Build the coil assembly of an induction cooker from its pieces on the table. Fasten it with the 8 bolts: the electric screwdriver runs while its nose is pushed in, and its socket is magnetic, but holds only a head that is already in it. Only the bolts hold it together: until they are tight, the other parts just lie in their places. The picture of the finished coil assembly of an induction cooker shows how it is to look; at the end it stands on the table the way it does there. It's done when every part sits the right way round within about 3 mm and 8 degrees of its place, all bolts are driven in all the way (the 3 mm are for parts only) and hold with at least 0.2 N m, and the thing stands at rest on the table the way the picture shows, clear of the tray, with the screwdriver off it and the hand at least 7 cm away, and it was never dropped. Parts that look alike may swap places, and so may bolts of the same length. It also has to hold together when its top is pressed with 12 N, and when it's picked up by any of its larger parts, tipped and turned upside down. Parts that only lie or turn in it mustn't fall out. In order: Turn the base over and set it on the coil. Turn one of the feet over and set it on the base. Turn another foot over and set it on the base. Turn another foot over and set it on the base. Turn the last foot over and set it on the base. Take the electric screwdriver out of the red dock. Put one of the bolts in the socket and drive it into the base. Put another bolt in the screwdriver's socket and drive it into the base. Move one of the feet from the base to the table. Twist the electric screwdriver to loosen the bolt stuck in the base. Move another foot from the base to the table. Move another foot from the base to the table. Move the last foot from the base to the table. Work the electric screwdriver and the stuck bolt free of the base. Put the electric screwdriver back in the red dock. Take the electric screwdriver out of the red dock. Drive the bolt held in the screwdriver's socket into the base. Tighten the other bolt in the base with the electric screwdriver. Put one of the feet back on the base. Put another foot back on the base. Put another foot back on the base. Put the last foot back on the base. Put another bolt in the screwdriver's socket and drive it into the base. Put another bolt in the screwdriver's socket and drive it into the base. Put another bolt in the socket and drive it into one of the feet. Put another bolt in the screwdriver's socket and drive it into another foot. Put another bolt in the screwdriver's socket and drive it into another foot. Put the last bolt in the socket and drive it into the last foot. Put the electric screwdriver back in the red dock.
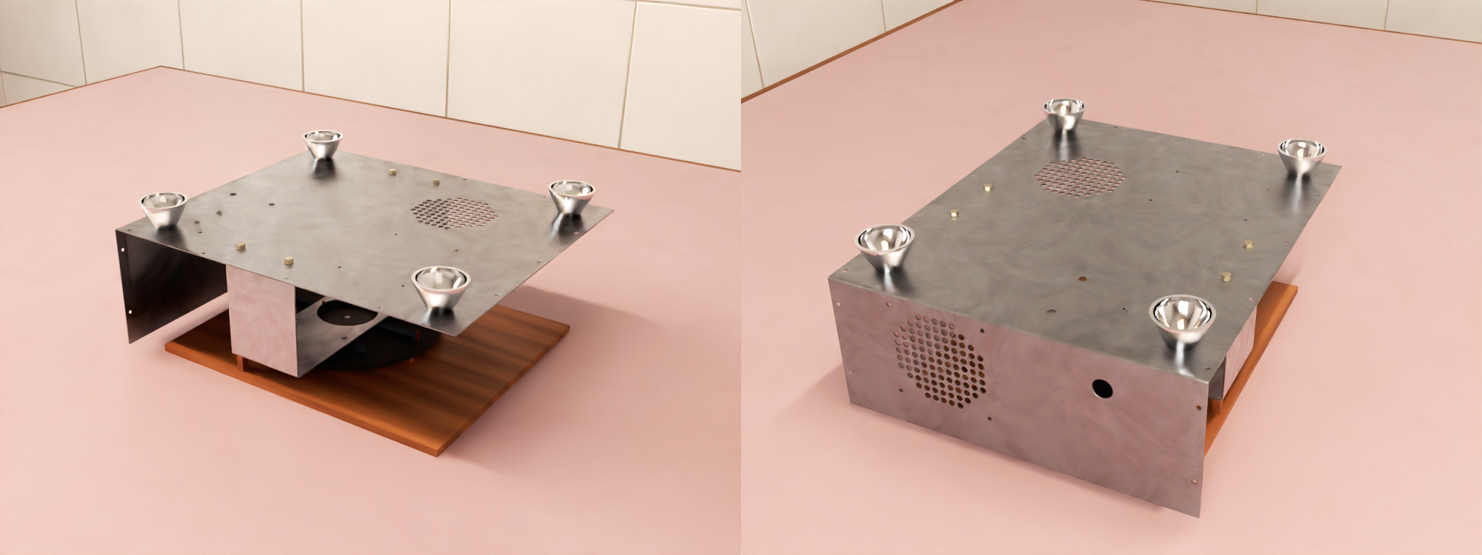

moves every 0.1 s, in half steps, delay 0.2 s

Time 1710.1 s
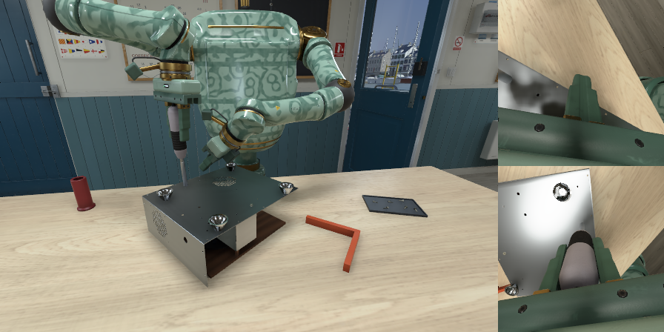C521 R460534383494600500421495560031e397464407 L467561407436571529542500591000e565514425

hold
hold
hold
hold
hold
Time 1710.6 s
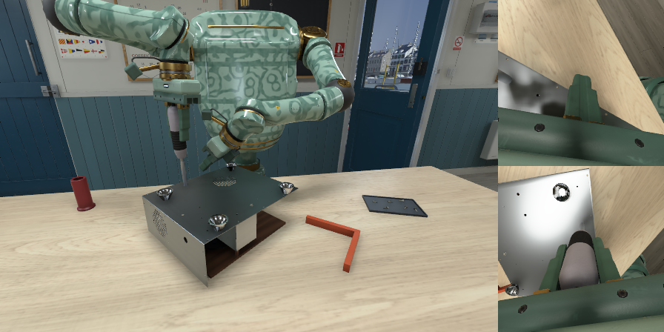C521 R460534382494600500421495562031e397463406 L467561407436571529542500591000e565514425

hold
hold
hold
hold
hold
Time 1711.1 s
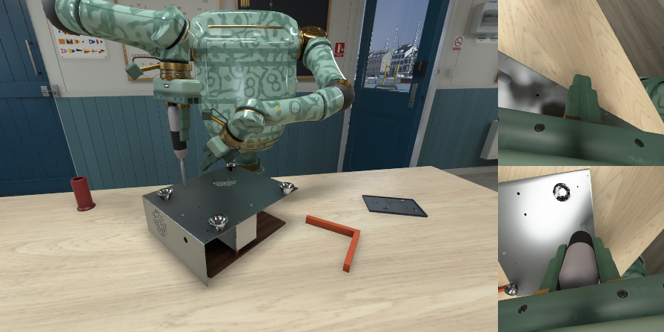C521 R460533382494600500421495561031e397463406 L467561407436571529542500591000e565514425

hold
hold
hold
hold
hold
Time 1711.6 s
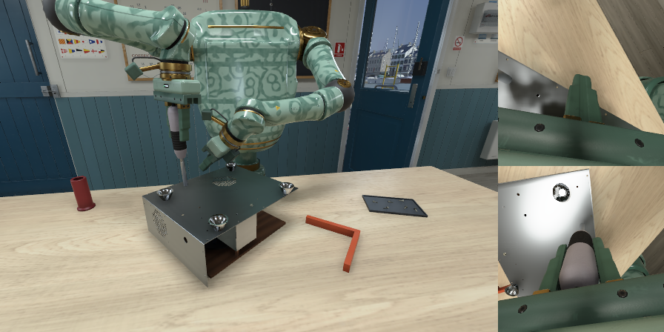C521 R460534382494600500421495562031e397463406 L467561407436571529542500591000e565514425

hold
hold
hold
hold
hold
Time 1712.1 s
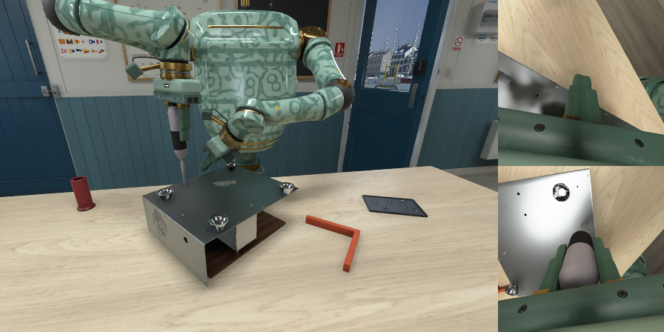C521 R460533382494600500421495562031e397463406 L467561407436571529542500591000e565514425

hold
hold
hold
hold
hold
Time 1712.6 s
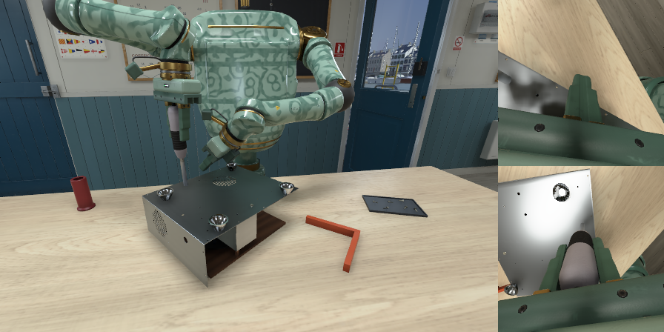C521 R460533382494600499421496561031e397463407 L467561407436571529542500591000e565514425

hold
hold
hold
hold
hold
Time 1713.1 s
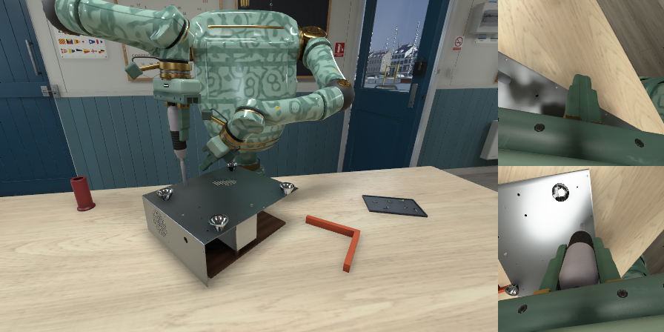C521 R460533382494600499421496562031e397464407 L467561407436571529542500591000e565514425

hold
hold
hold
hold
hold
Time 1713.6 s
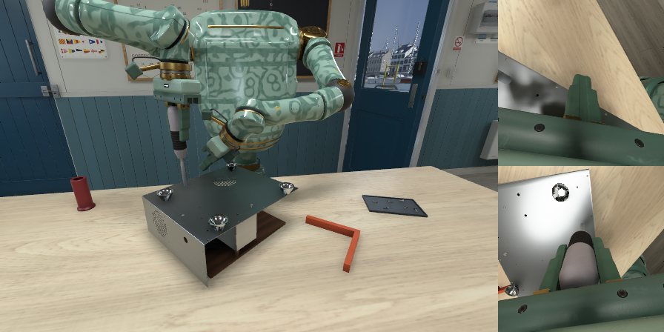C521 R460533382494600499421495562031e397463407 L467561407436571529542500591000e565514425

hold
hold
hold
hold
hold
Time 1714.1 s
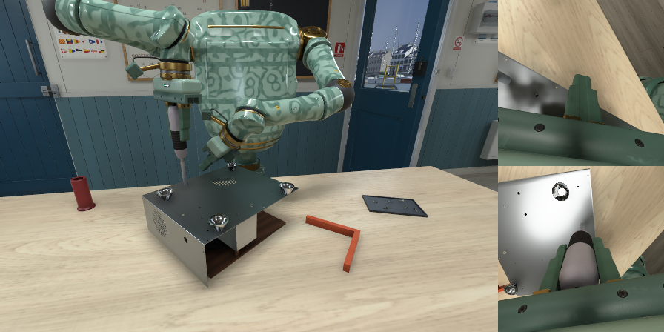C521 R460533382494600499421496561031e397463407 L467561407436571529542500591000e565514425

hold
hold
hold
hold
hold
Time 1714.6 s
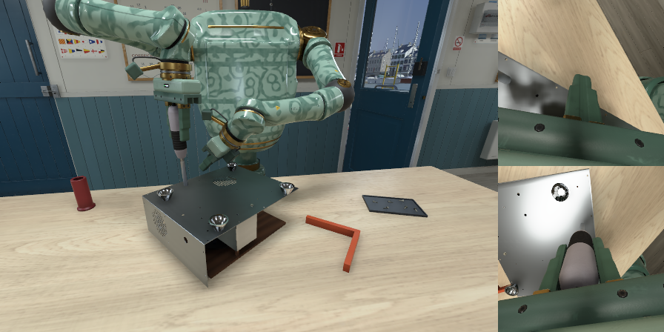C521 R460533382494600500421495561031e397463406 L467561407436571529542500591000e565514425

hold
hold
hold
hold
hold
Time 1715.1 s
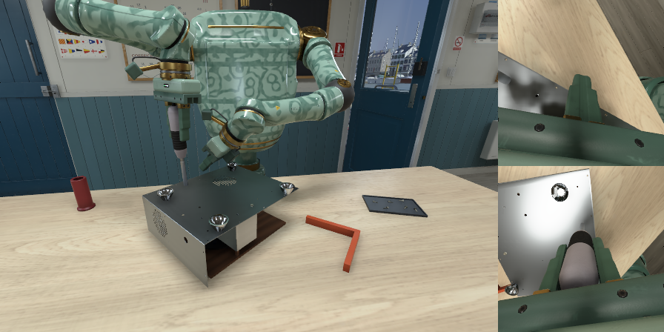C521 R460533382494600499421496561031e397463406 L467561407436571529542500591000e565514425

hold
hold
hold
hold
R497508502
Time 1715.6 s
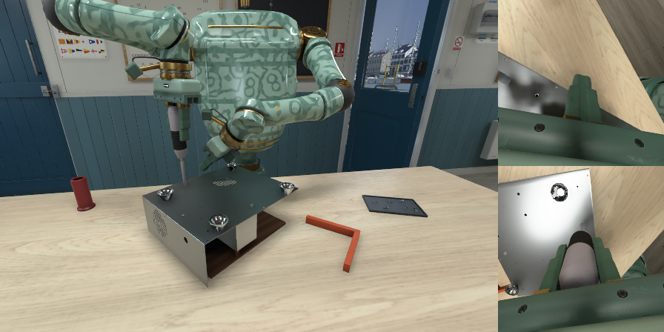C521 R460533382494600499421496562031e397464407 L467561407436571529542500591000e565514425

R497506502
hold
hold
hold
hold
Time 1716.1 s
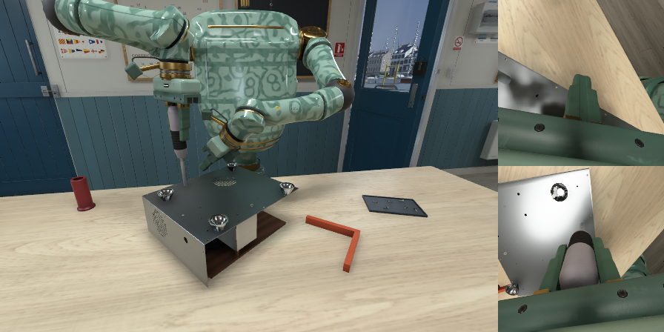C521 R460533382494600499421496562031e397464407 L467561407436571529542500591000e565514425

hold
hold
hold
hold
hold
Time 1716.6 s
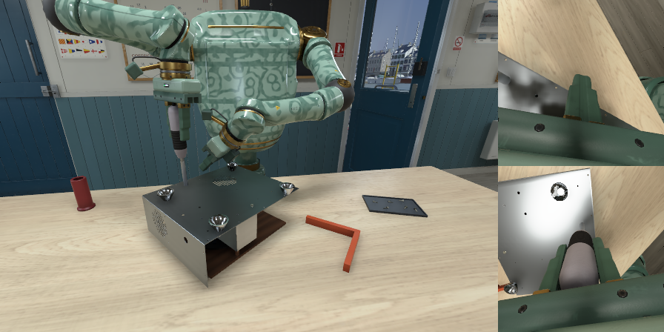C521 R460533382494600500421496561031e397463407 L467561407436571529542500591000e565514425

hold
hold
hold
hold
hold
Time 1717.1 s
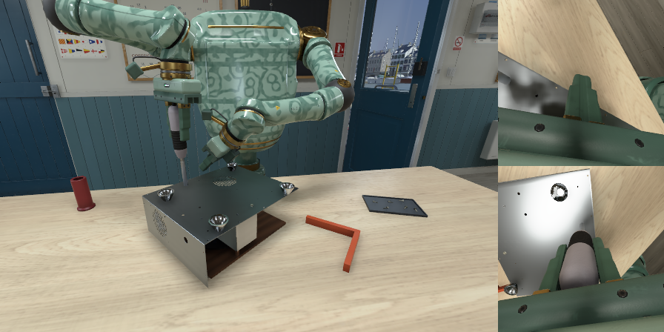C521 R460533382494600499421496561031e397463407 L467561407436571529542500591000e565514425

hold
hold
hold
hold
hold
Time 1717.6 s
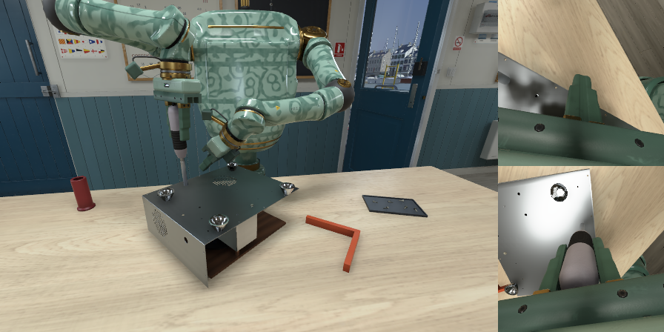C521 R460533382494600499420496560031e397463407 L467561407436571529542500591000e565514425

hold
hold
hold
hold
hold
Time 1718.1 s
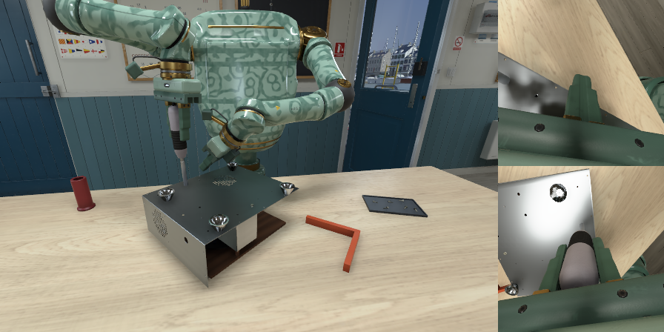C521 R460533382494600499421496561031e397463407 L467561407436571529542500591000e565514425

hold
hold
hold
hold
hold
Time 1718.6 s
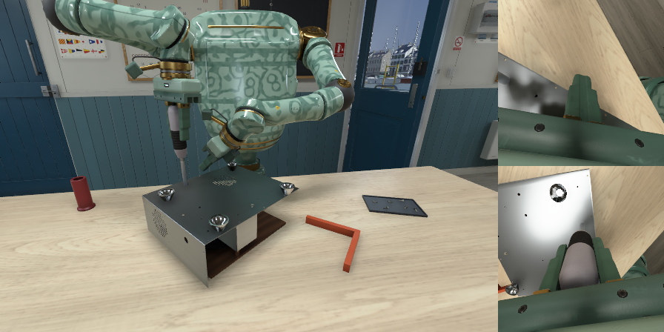C521 R460533382494600499421496561031e397463407 L467561407436571529542500591000e565514425

hold
hold
hold
hold
hold
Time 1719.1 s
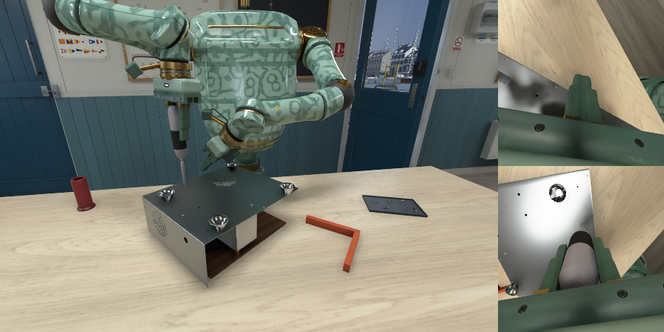C521 R460533382494600499421496561031e397463407 L467561407436571529542500591000e565514425

hold
hold
hold
hold
hold
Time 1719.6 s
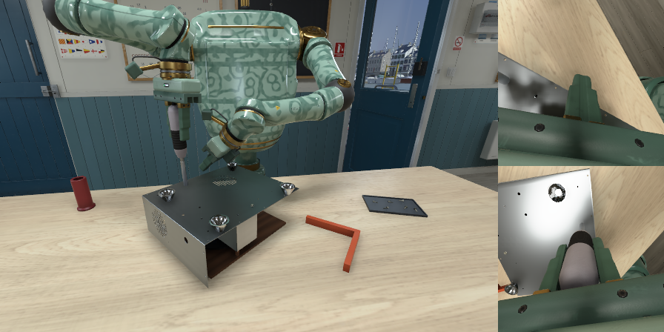C521 R460533382494600499421496561031e397463407 L467561407436571529542500591000e565514425

hold
hold
hold
hold
hold
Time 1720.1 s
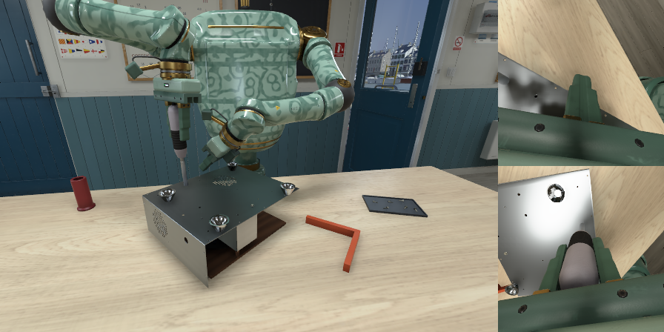C521 R460533382494600499421496561031e397463407 L467561407436571529542500591000e565514425

hold
hold
hold
hold
hold
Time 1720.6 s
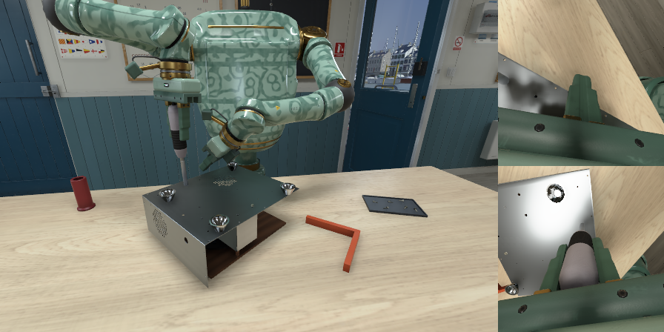C521 R460533382494600498421496561031e397463407 L467561407436571529542500591000e565514425

hold
hold
hold
hold
hold
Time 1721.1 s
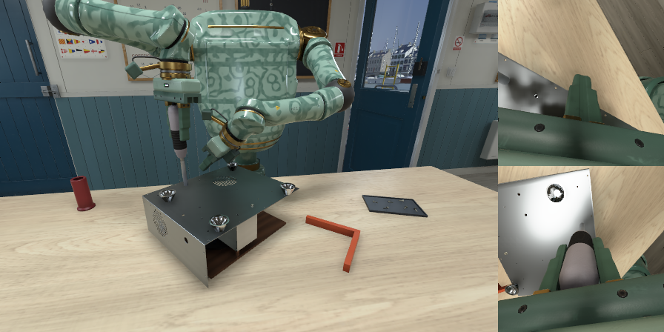C521 R460533382495600499421497561030e397464407 L467561407436571529542500591000e565514425

hold
hold
hold
hold
hold
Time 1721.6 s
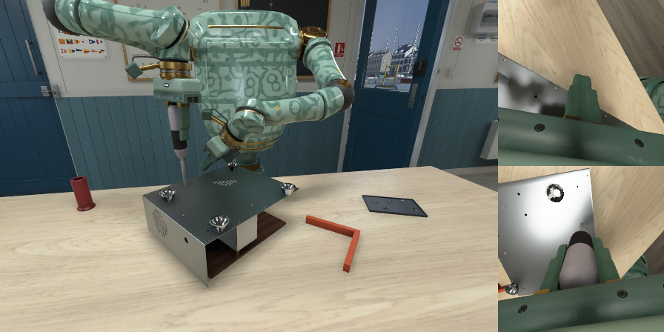C521 R460533382495600499421497561031e397464407 L467561407436571529542500591000e565514425

hold
hold
hold
hold
hold
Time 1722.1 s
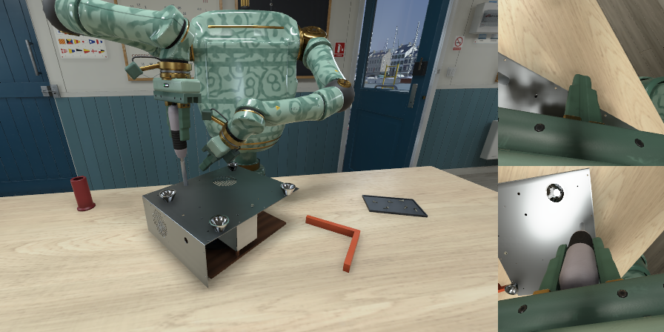C521 R460533382495600499421497561031e397464407 L467561407436571529542500591000e565514425

hold
hold
hold
hold
hold
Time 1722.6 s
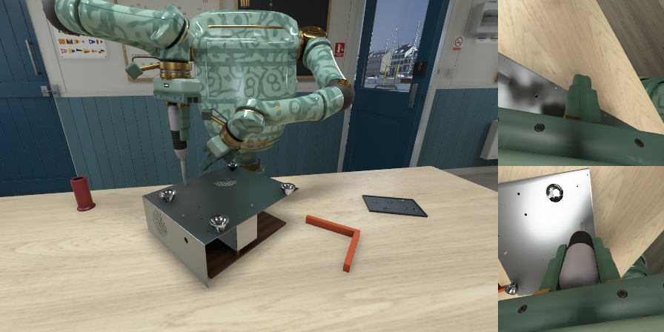C521 R460533382495600499421496561031e397464407 L467561407436571529542500591000e565514425

hold
hold
hold
hold
hold
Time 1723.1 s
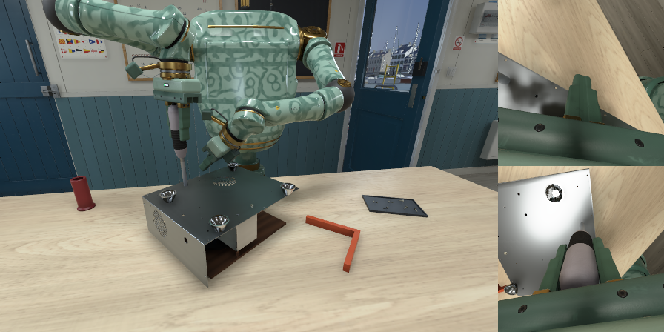C521 R460533382494600499421496561031e397464407 L467561407436571529542500591000e565514425

hold
hold
R495508503
R495510503508502514525
hold
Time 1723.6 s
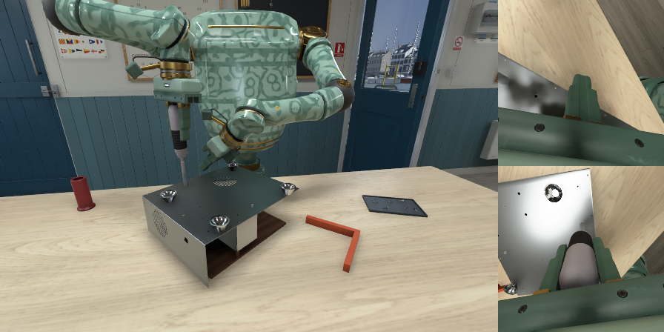C521 R461533382495600498421497561031e397464407 L467561407436571529542500591000e565514425

R497508502
hold
hold
R502498499
R503494498
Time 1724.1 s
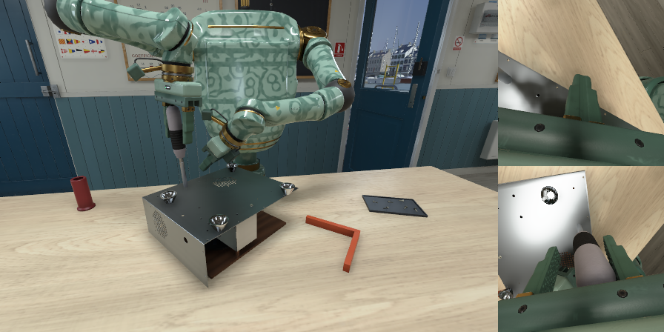C521 R460534383490599502422491561058e399463405 L467561407436571529542500591000e565514425

R505490497
R505486497
R505488497
hold
hold
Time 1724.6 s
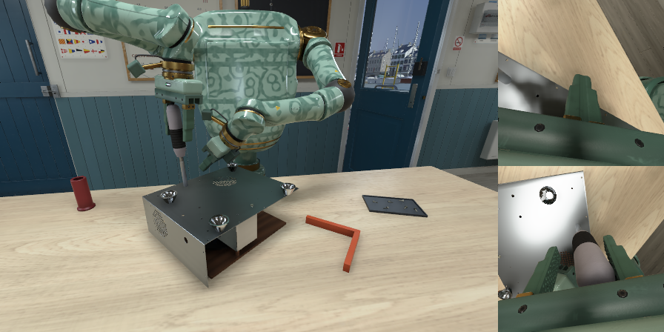C521 R460532383489599502422490561057e400462405 L467561406436571529542500591000e565514425

hold
hold
hold
hold
R502498496499498498500
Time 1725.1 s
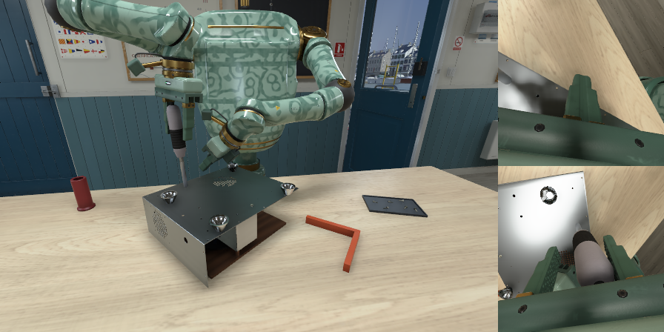C521 R460532383489599502422490561057e400462405 L467561406436571529542500591000e565514425

R504498495495498491500
R505498497494498490500
hold
hold
hold
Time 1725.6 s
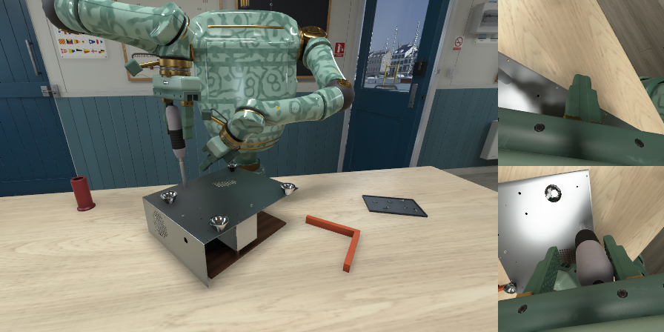C521 R460532383494600499421496561057e397463407 L467561407436571529542500591000e565514425

R503500498
hold
hold
hold
hold
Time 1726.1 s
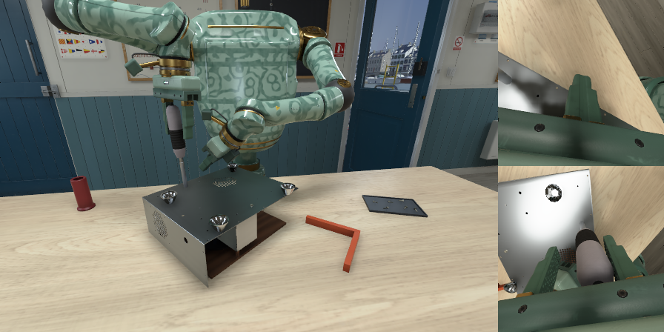C521 R460532383494600499421496561057e397463407 L467561407436571529542500591000e565514425

hold
hold
hold
hold
hold
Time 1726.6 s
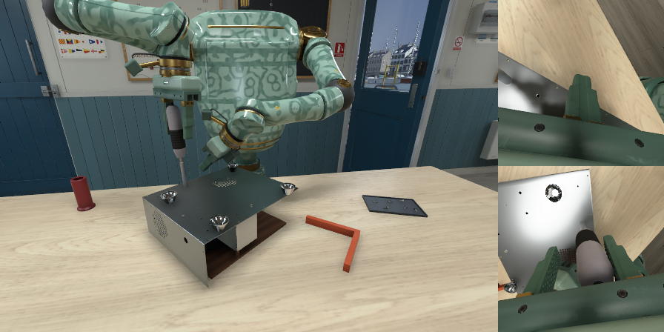C521 R460532383494600499421496561057e397463407 L467561407436571529542500591000e565514425

hold
hold
hold
hold
hold
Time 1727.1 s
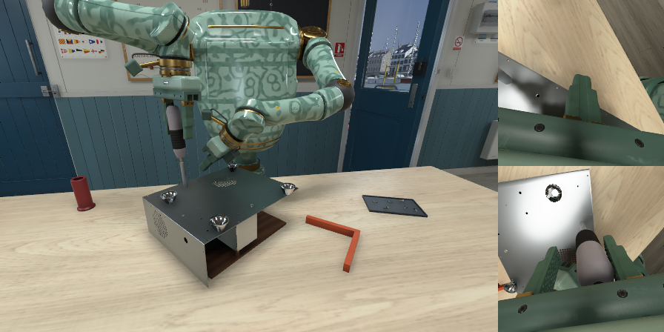C521 R460532383494600499421496561057e397463407 L467561406436571529542500591000e565514425

hold
hold
hold
hold
hold
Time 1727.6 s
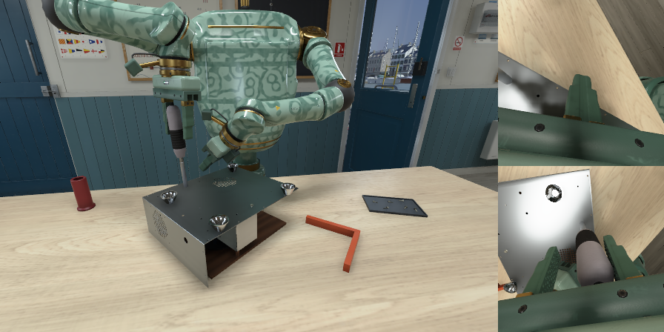C521 R460532383494600499420496561057e397463407 L467561406436571529542500591000e565514425

hold
hold
hold
hold
hold
